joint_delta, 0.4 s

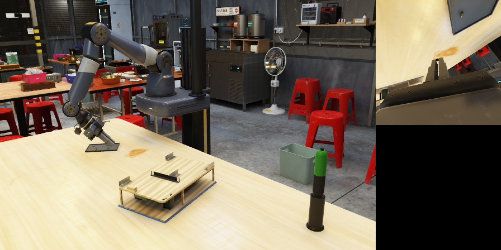R joints -5 71 77 26 71 33, 413 122 824, -58 36 -73, -65 -74 16, 6. Torso joints 588. Base. Camera 1017 1475 1332, -58 -76 -29, -79 61 -3

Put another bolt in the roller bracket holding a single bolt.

R347413604526331679494 B500500500
